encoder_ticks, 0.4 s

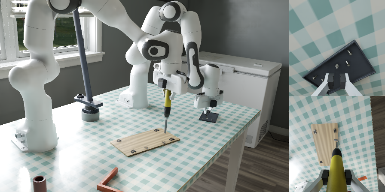R joints 21 9 21 121 -4 50 -26, 482 16 246, 0 1 -100, 94 -34 -1, 29. L joints -13 21 -3 146 6 12 -45, 482 495 33, 0 0 -100, 40 92 0, 11. Camera 1085 -1031 635, -55 78 -31, 81 59 5
2289,2151,2285,3427,2006,2620,1753,29,1900,2292,2008,3713,2114,2187,1531,11

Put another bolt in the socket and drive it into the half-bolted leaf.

2289,2150,2285,3427,2006,2621,1753,0,1903,2292,2007,3710,2113,2190,1534,8
